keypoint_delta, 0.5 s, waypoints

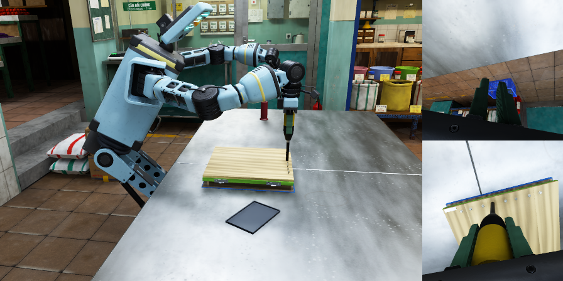R 273 392 1200, 0 100 0, -18 0 -98, 37. L 402 388 1995, 38 85 37, -70 0 72, 13. Base. Camera 563, -1 34 94, 100 3 0

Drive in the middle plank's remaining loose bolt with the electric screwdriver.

R501506499492501464506501536 L501500499500501501500501501 B500500500
